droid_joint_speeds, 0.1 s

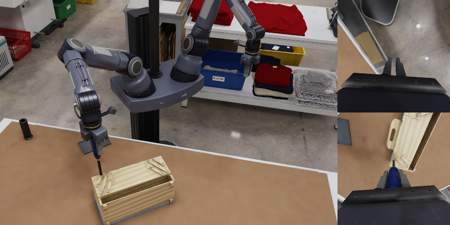R joints 69 40 63 72 -54 84 66, 445 -534 303, 1 1 -100, 97 24 1, 30. L joints -8 3 -23 116 -21 58 11, 345 330 312, 0 -1 -100, -26 97 -1, 11. Torso joints 594. Base. Camera 1339 -799 1186, -66 43 -62, 54 84 2

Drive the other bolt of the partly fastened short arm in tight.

[0.09, 0.06, 0.16, 0.01, -0.10, 0.01, -1.66, 1.00, 0.00, 0.00, 0.00, 0.00, 0.00, 0.00, 0.00, 0.90, 0.000, 0.000, 0.000, 0.00]
